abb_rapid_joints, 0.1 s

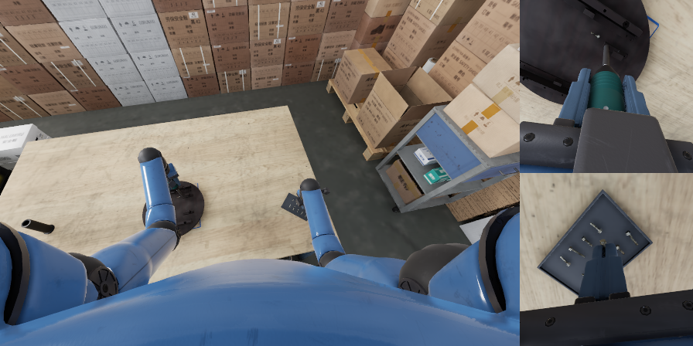R joints -1 3 75 -6 -76 -110, 442 -230 60, 3 -10 -99, -92 -39 1, 2. L joints 22 19 73 0 -92 8, 517 392 169, 0 0 -100, 50 -86 0, 36. Torso joints 844. Base. Camera 96 -2 993, 50 -1 -87, -2 -100 0
T_ROB_R: MoveAbsJ [-1.5,2.6,75.0,-6.0,-75.9,-110.0], vmax, fine, tool0;
T_ROB_R: g_MoveTo 1.7;
T_ROB_L: MoveAbsJ [21.8,19.1,72.9,-0.1,-92.3,8.5], vmax, fine, tool0;
T_ROB_L: g_MoveTo 36.4;
Set_torso [843.7];
Set_base [0.0,0.0,0.0];

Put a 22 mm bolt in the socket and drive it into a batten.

T_ROB_R: MoveAbsJ [-6.4,4.5,72.7,-9.7,-78.5,-85.3], vmax, fine, tool0;
T_ROB_R: g_MoveTo 0.2;
T_ROB_L: MoveAbsJ [21.8,19.2,72.1,-0.1,-91.7,8.4], vmax, fine, tool0;
T_ROB_L: g_MoveTo 26.6;
Set_base [0.0,-0.2,0.0];
